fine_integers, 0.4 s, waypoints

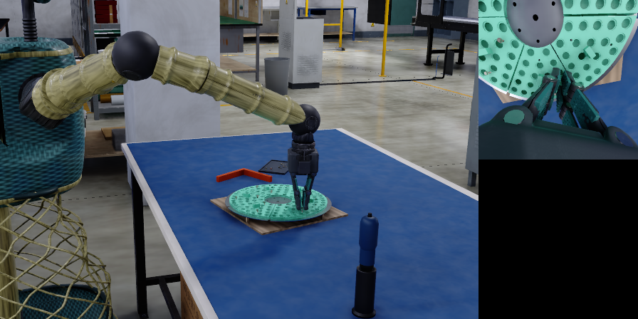R 704 -677 55, 0 0 -100, 94 -35 0, 6. Base. Camera -30 -2162 646, 33 90 -27, 94 -35 0
70435,-67749,5486,25762,17947,14,606,0,0,0

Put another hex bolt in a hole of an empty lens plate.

70472,-67835,5064,25758,17947,31,457,-1,12,-1
